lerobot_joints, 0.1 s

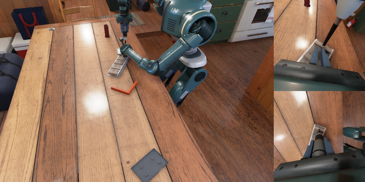R joints 114 71 -114 130 -85 84 147, 339 -273 208, 0 0 -100, -100 -1 0, 30. L joints 43 -3 -75 74 -108 46 -41, 356 -247 42, -11 -78 -61, -99 14 1, 10. Torso joints 390. Base. Camera 584 992 822, -18 -70 -69, -97 26 0
{"right_j1.pos": 114.2, "right_j2.pos": 70.5, "right_j3.pos": -114.5, "right_j4.pos": 130.3, "right_j5.pos": -85.4, "right_j6.pos": 83.8, "right_j7.pos": 147.5, "right_grip.pos": 28, "left_j1.pos": 42.9, "left_j2.pos": -2.8, "left_j3.pos": -74.6, "left_j4.pos": 74.1, "left_j5.pos": -107.8, "left_j6.pos": 46.1, "left_j7.pos": -41.1, "left_grip.pos": 9, "t1.pos": 389.9, "forward.pos": 0.0, "left.pos": 0.0, "turn_left.pos": 0.0}

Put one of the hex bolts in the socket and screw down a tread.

{"right_j1.pos": 113.6, "right_j2.pos": 70.5, "right_j3.pos": -114.7, "right_j4.pos": 130.4, "right_j5.pos": -86.1, "right_j6.pos": 83.3, "right_j7.pos": 147.6, "right_grip.pos": 0, "left_j1.pos": 42.8, "left_j2.pos": -2.9, "left_j3.pos": -74.7, "left_j4.pos": 73.7, "left_j5.pos": -107.9, "left_j6.pos": 46.2, "left_j7.pos": -41.2, "left_grip.pos": 9, "t1.pos": 389.7, "forward.pos": 0.1, "left.pos": 0.1, "turn_left.pos": 0.0}
